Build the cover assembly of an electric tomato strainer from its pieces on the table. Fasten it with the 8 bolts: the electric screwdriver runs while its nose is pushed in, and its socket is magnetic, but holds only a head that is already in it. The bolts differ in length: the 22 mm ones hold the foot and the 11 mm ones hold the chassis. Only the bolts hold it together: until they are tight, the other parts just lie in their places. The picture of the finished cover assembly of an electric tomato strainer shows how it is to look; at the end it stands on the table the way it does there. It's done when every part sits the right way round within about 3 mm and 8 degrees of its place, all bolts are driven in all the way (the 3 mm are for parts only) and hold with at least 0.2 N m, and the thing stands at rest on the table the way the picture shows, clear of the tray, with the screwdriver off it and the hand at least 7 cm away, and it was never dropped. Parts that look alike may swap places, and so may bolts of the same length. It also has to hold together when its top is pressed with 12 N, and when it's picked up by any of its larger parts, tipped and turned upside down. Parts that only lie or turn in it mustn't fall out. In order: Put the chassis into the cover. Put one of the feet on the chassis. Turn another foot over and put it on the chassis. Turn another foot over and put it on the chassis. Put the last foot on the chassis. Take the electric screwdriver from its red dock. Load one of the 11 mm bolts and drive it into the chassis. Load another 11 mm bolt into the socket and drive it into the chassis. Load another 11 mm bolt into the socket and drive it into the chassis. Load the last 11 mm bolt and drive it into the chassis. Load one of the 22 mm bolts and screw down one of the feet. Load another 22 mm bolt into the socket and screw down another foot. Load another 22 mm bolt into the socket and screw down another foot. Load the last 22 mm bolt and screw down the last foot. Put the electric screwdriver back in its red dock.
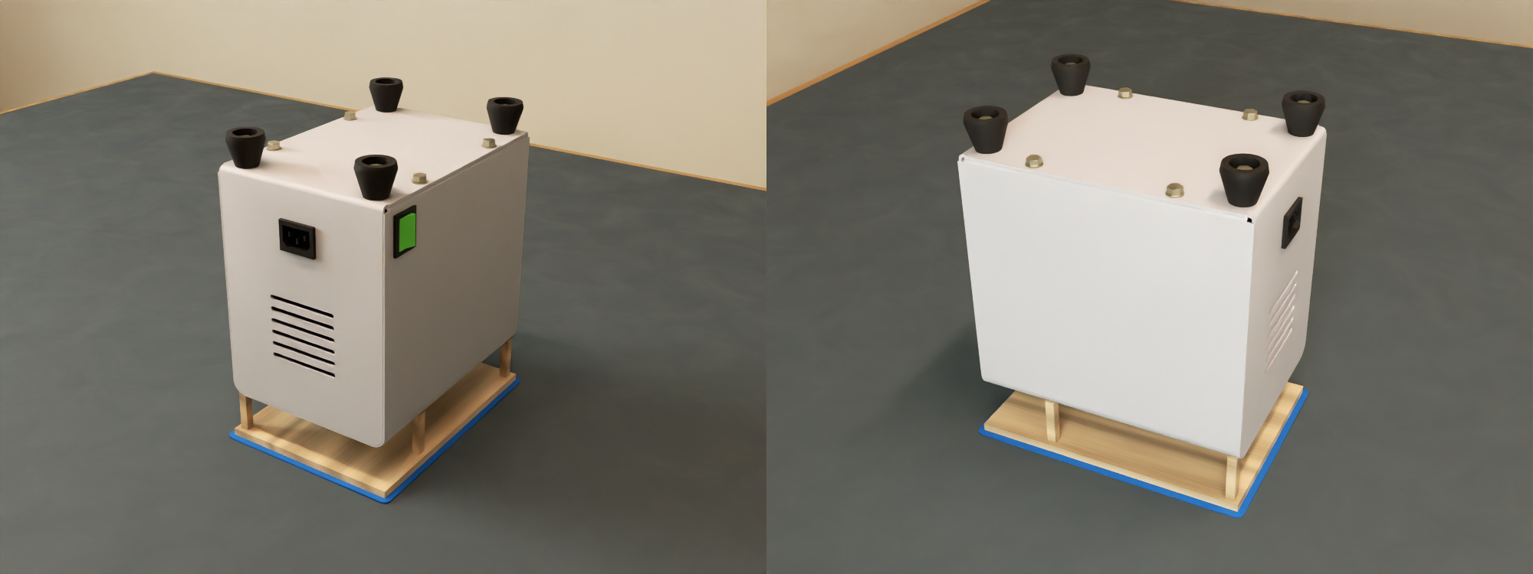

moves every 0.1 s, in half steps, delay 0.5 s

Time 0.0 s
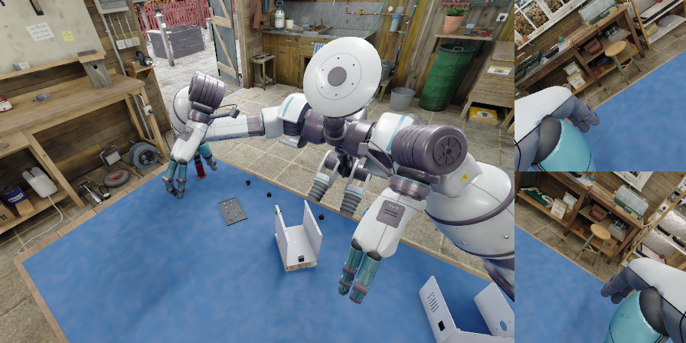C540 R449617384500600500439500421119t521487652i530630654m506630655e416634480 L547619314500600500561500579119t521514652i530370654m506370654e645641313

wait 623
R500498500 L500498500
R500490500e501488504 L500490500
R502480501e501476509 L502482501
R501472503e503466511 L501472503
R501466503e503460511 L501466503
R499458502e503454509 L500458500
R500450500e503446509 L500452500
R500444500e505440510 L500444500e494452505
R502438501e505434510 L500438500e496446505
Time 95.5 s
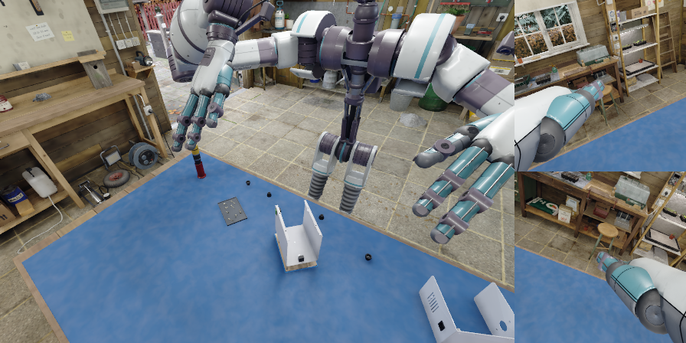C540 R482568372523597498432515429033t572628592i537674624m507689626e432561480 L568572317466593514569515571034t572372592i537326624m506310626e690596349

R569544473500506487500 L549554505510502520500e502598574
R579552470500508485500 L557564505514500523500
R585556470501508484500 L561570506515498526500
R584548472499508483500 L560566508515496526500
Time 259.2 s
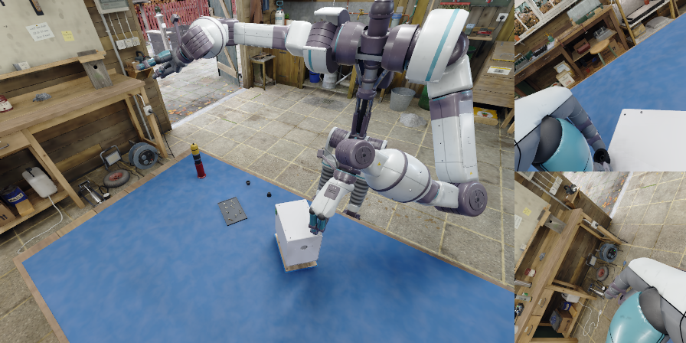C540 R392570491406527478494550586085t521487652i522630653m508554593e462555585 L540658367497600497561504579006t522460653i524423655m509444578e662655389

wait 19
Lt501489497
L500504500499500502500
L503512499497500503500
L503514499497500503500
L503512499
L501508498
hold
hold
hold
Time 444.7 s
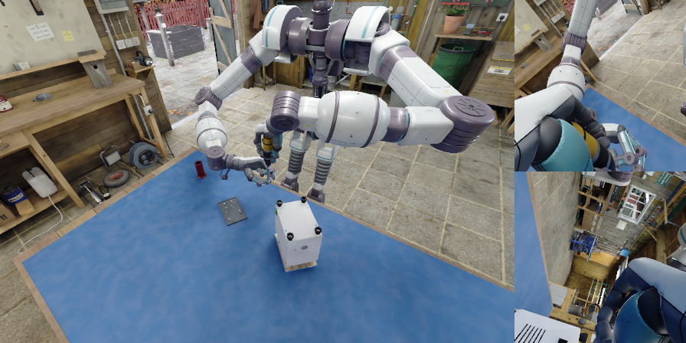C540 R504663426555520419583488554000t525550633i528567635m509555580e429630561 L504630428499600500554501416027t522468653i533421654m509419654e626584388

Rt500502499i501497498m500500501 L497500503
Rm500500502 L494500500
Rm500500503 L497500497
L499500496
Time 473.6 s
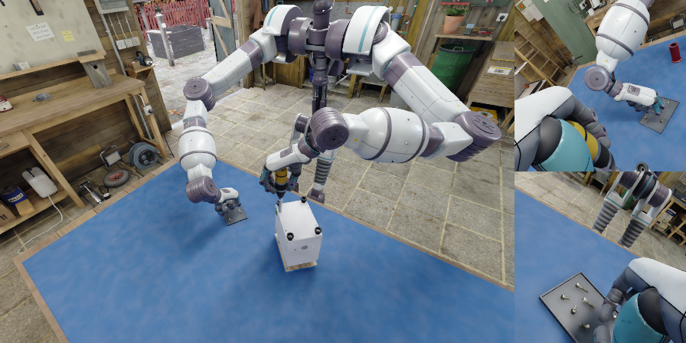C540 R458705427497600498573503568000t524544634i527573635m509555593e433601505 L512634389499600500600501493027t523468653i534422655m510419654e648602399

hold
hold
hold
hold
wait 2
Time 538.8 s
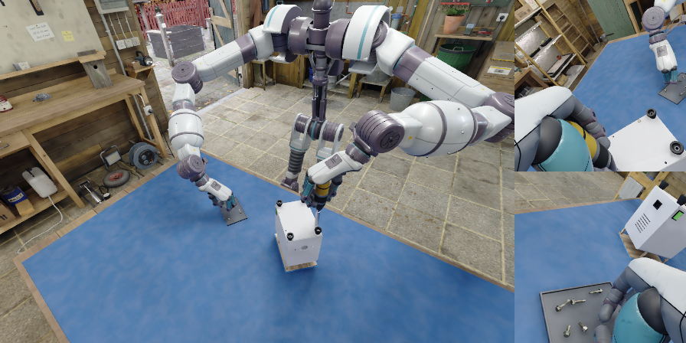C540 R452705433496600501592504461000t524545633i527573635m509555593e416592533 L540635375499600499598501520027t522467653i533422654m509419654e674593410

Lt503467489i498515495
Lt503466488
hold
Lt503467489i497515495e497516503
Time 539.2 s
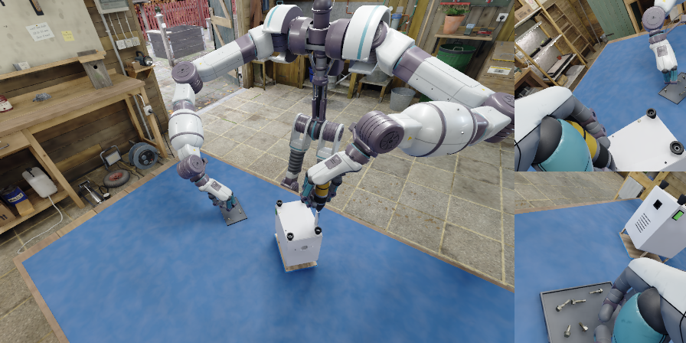C540 R452705433496600501592504461000t524545633i527573635m509555593e416592533 L540635375499600499598501520027t522467653i533422654m509419654e675594410

L500506500
L500508500
hold
Lt503468489
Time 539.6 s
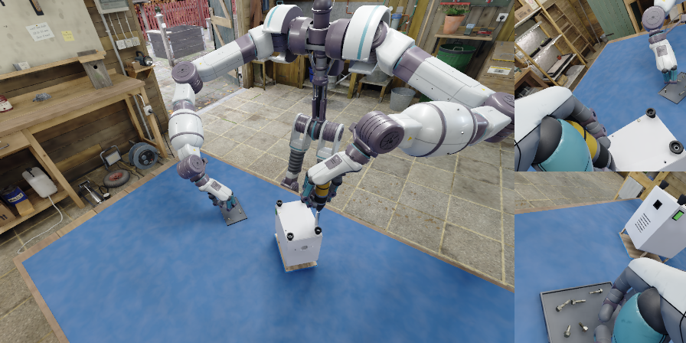C540 R452705433496600501592504461000t524545633i527573635m509555593e416592533 L540635375499600499598501520026t522467653i534422654m509419654e675593410

hold
hold
L501508498
hold
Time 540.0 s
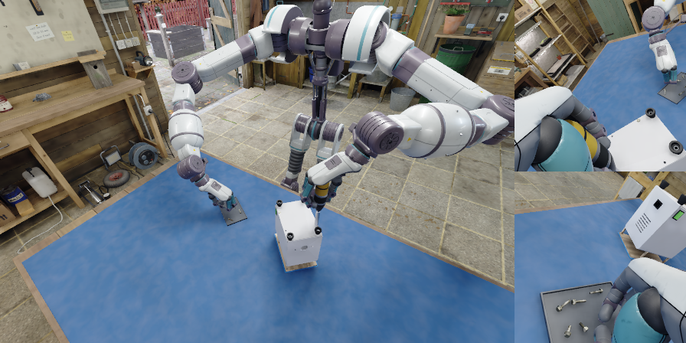C540 R452705433496600501592504461000t524545633i527573635m509555593e415592533 L540635375499600499598501520027t522467653i534422654m509419654e674596410

hold
hold
hold
L500508500
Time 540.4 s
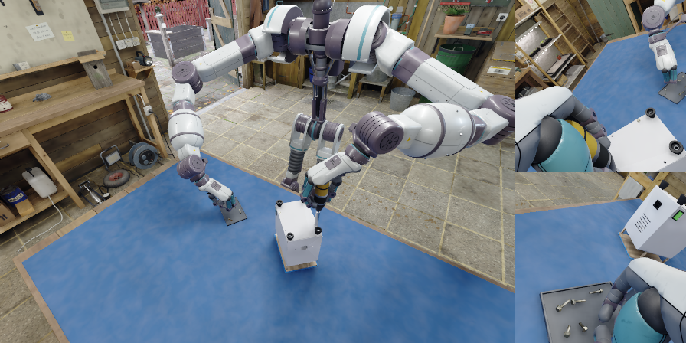C540 R452705433496600501592504461000t524545633i527573635m509555593e415592533 L540635375499600499598501520027t522467653i534422654m509419654e674596410

hold
hold
hold
hold
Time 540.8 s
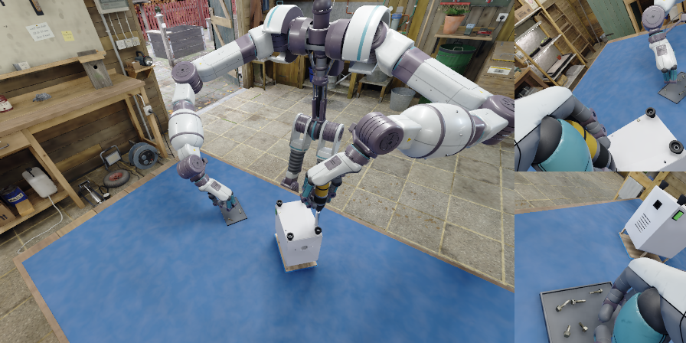C540 R452705433496600501592504461000t524545633i527573635m509555593e415592533 L540636375499600499598501520027t522467653i534422654m509419654e674596410

L503508499
hold
hold
R503504505
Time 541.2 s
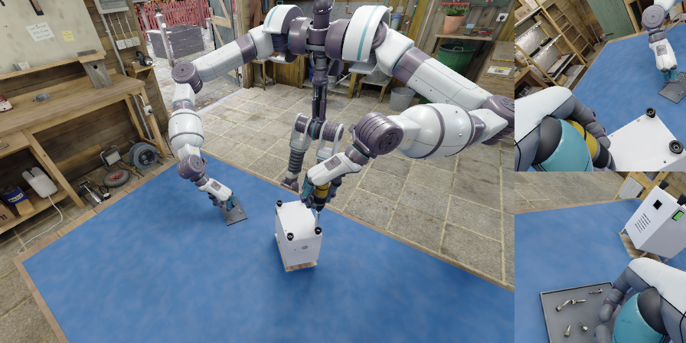C540 R452705433496600501592504461000t524545633i527573635m509555593e415592533 L540636375499600499598501520027t522467653i534422654m509419654e674596410

R508514513
R510520520 L500508500
R510522522
R507520517500502500500 Lm499517493
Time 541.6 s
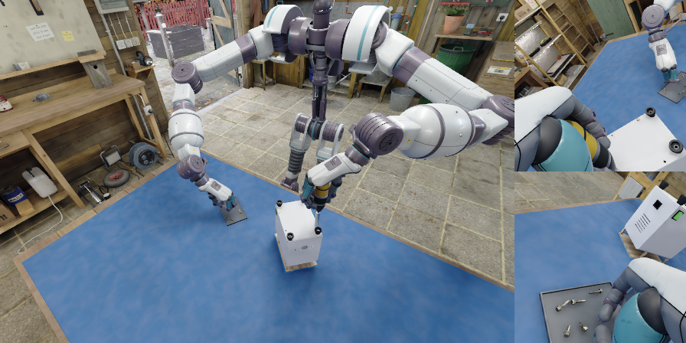C540 R452705433496600501592504461000t524545633i527573635m509555593e415592533 L540636375499600499598501520027t522467653i534422654m509419654e674596410

R505518510 Lt493466488i498517494
R503512503 Lm500513494
R501510498 Lm500516493
R501508498 L501508498t500466488m500519493
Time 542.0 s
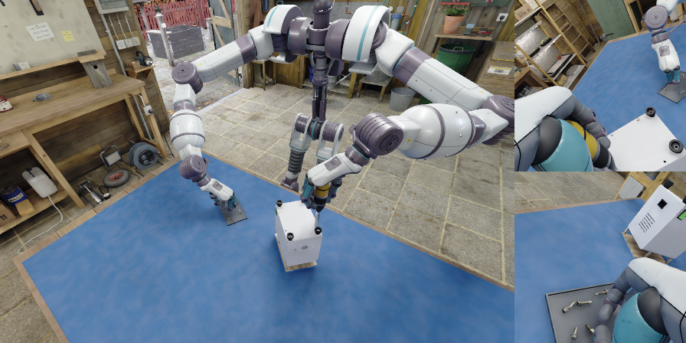C540 R453707436496600501592504461000t524545633i527573635m509555593e415592534 L540636375499600499598501520027t524468653i534422654m509419654e674596410

Lt502465488i497517495m499520492
Rt500502500i500499501
R498504499t500505500i500496501 L502508501
Rt500505500 Lt503466488
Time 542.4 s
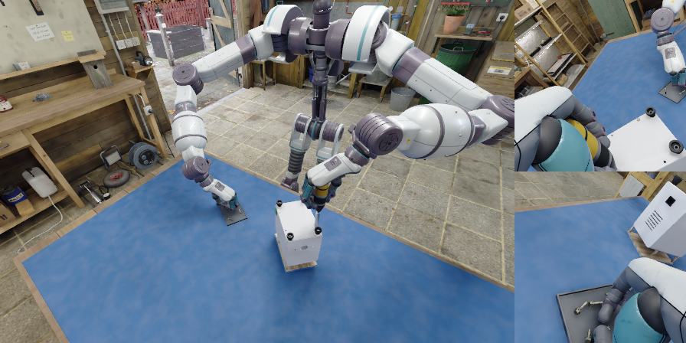C540 R454711438496600501592504460000t524545633i527573635m509555593e415594536 L540636375499600499598501521026t523467653i534421654m508419654e674596410

Rt500505500i501496501 Lt503467489i497515495
Rt500500499i500499500 L501508498t503468489m500519492
Rt500502499i500498499m500500499 Lt503469490m500518493
Rt501504498i501495498m500499496 Li497514495
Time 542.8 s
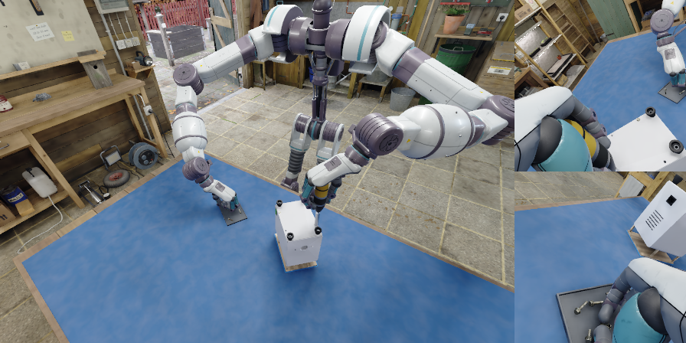C540 R455712438496600501592504460000t524545633i527571635m509555593e416595536 L540636375499600499598501520026t521467653i534422655m509418654e674596410

Rt501505498i501495498
Rm500500496 Lt503469490
Rm500500496
Rm500500496
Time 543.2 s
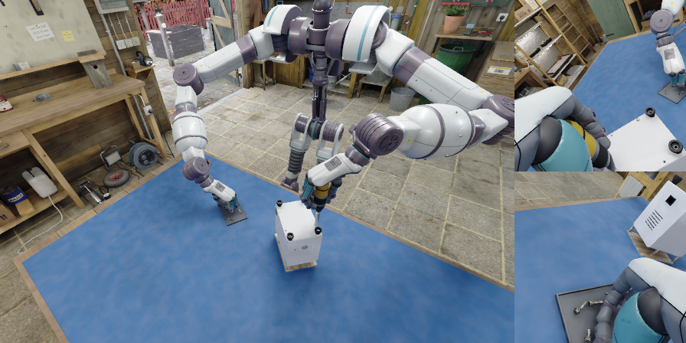C540 R455712438496600501592504460000t524550633i528568635m509555593e416595536 L540637375499600499598501520027t521467653i534422655m509418654e674596411

R497498501m500500496 Lt504468489
R497490501m500500496
R498480499m500500496
R499474497m500500496 Lt504467489i498515495m499519493
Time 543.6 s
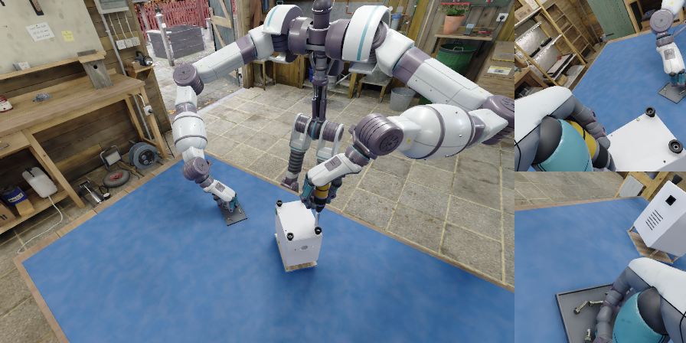C540 R455712438496600501592504460000t525550633i528567635m509554589e416595535 L540637375499600499598501520027t521467653i533422654m509418654e674596411

R501474498m500501497
R501478498m500501498
R499488497m500501498
R501496498m500501499 L500510500
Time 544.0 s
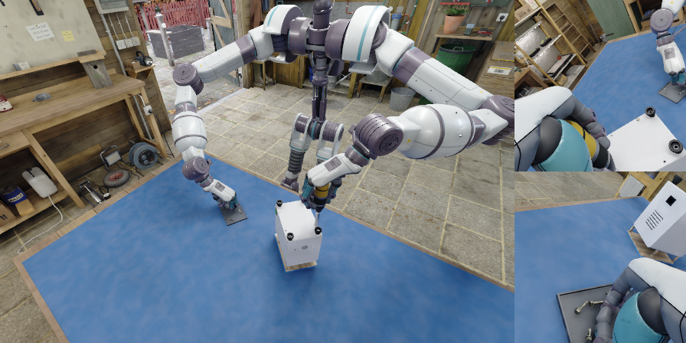C540 R454711438496600501592504460000t525550633i528567635m509554584e415594536 L540637375499600499598501520027t521467653i533422654m509418654e674596410

Lt504468489
hold
hold
hold
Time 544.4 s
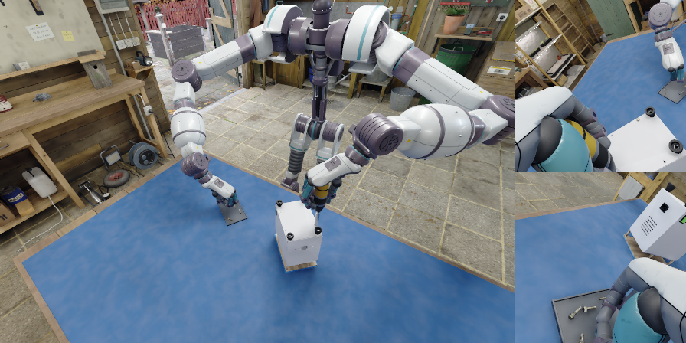C540 R454705438496600501592504460000t525550633i528567635m509555580e414591537 L540636375499600499598501520027t521467653i534422654m510418654e674596410

hold
hold
hold
hold
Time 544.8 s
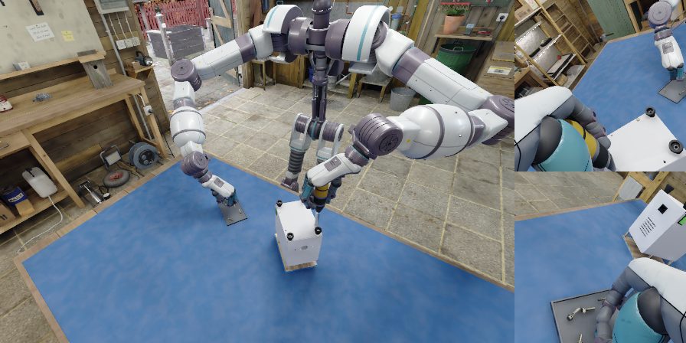C540 R454705438496600501592504460000t525550633i528567635m509556578e414590537 L540637375499600499598501520027t521467653i534422654m510418654e674596410

L503506499t505468489
L502496501
L500484500m499518493
L501472498
L499456497
L500452500t502469490
L501464503i497514495m499517493
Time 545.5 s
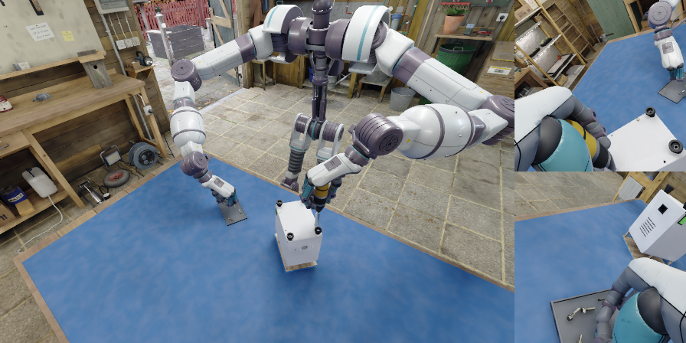C540 R454705438496600501592504460000t525550633i528567635m509556578e414590537 L540636375499600499598501520027t522467653i534422654m509418654e674596410

Ri501495497 L502480501
hold
hold
Rt500504498
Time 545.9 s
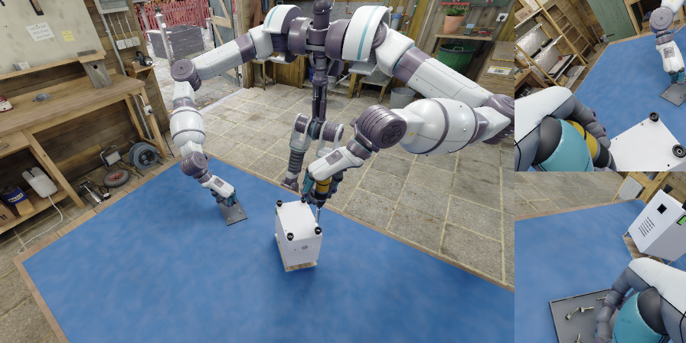C540 R454705437496600501592504460000t525550633i528567635m509556578e414590537 L540629375499600499598501520027t523468653i534422654m509419654e673594409

hold
hold
hold
hold
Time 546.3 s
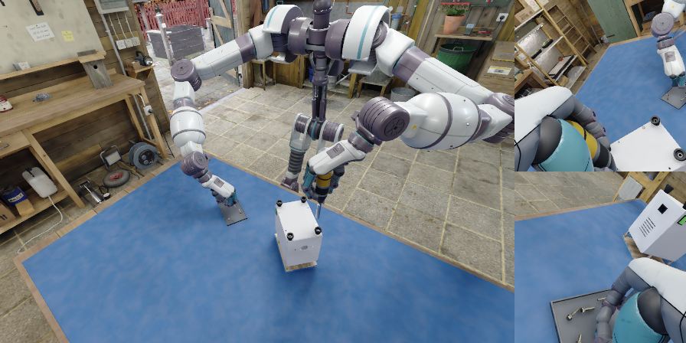C540 R454705438496600501592504460000t525550633i528567635m509556578e414590537 L540626375499600499598501520027t523468653i534422654m509419654e673593409

hold
hold
hold
hold
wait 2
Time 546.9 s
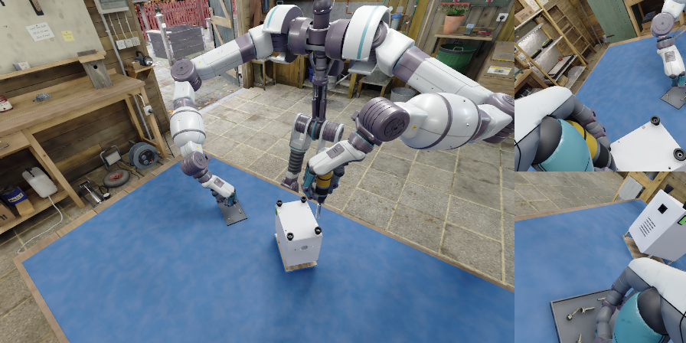C540 R454705438496600501592504460000t524550633i528567635m509556578e414590537 L540626375499600499598501520027t523468653i534422654m509419654e673593409

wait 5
Lt501469489
hold
hold
Lt502468489
Li497515495m499518493
Lt503467489
hold
hold
hold
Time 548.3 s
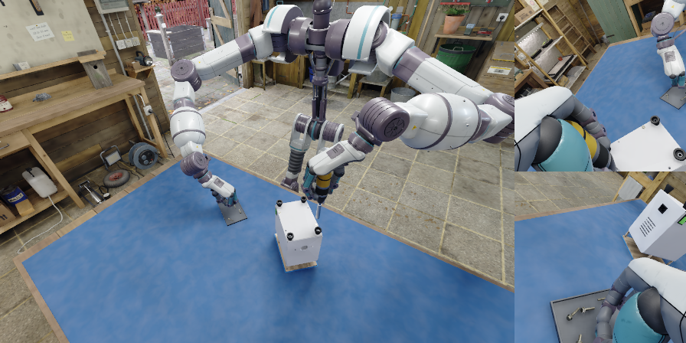C540 R454705438496600501592504460000t524550633i528567635m509556578e414590537 L540626375499600499598501520027t522467653i534422654m509419654e673593409

Lt503468489
hold
hold
hold
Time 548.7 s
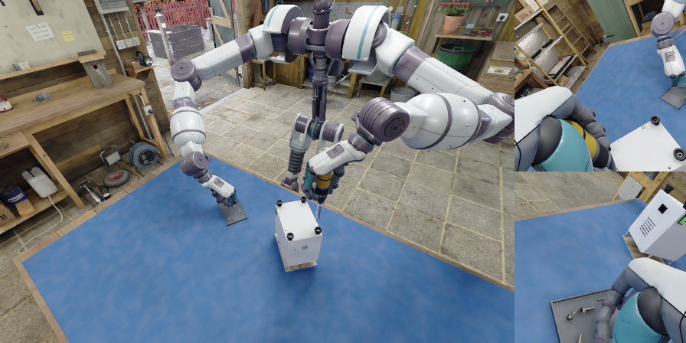C540 R454705438496600501592504460000t524550633i528567635m509556578e414590537 L540626375500600499598501520027t522467653i533422654m509419654e673593409

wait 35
Lm499518492
hold
hold
Li498515495
Lt502467489
hold
hold
hold
hold
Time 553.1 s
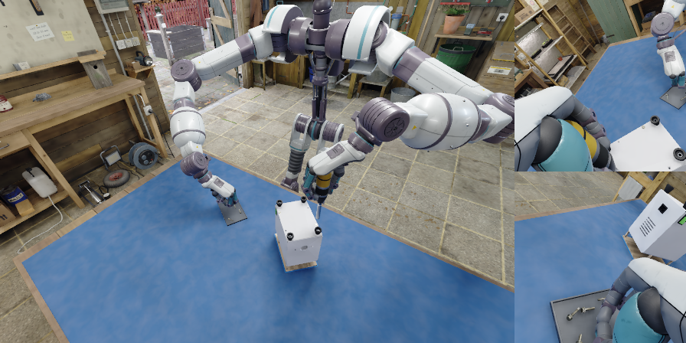C540 R454705438496600501592504460000t524550633i528567635m509556578e414590537 L540626375500600499598501520027t522467653i533422654m509419654e673593409

hold
Lt503468489
hold
R500498500 L499496504
R504482499496498499500 L491496514
R513464498488494498500 L481494528
R526460498480490498500 L469492545
R536466499471488497500 L461488557
R541470496465486497500 L455488563
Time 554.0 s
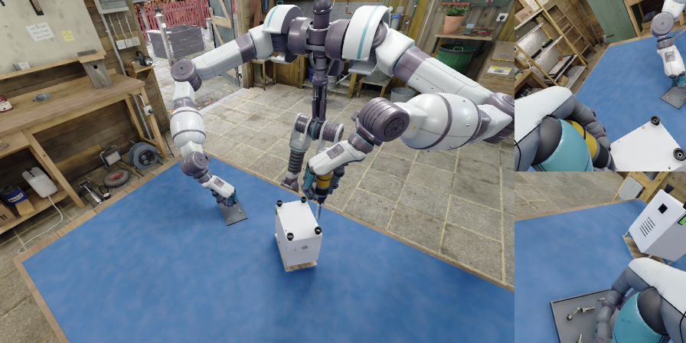C540 R454705438496600501592504460000t524550633i528567635m509556578e414590537 L540626375500600499598501520027t522467653i534422654m509419654e673593409

R540468494463486497500 L454488567
R542468494466486496500 L451492570
R541470496466486496500 L451490570
R543468497464486495500 L451488569
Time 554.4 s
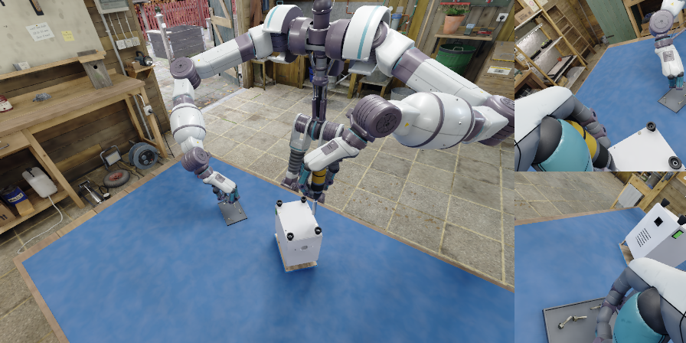C540 R457699436497600493593500464000t524550633i528567635m509556578e412589541 L537626380500600499598501520027t522467653i534422654m509419654e671595408

R542468499463486497500 L452490567
R542468499463484497500 L452490567
R542468494463484497500 L449488568
R542470494466486496500 L451488569
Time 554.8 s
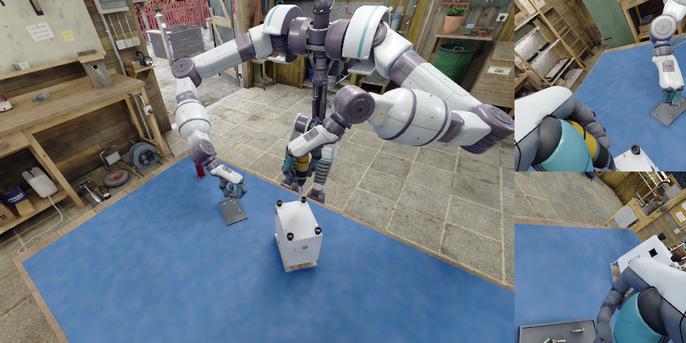C540 R468691434502594465597490477000t524550633i528567635m509556578e411593553 L525624396500600499598501520027t522467653i534422654m509419654e659603404

R540468494466486496500 L454492565
R540470494463486497500t501503499 L460496561
R544472495463486497500 L466498554
R544474495463484497500 L478508535
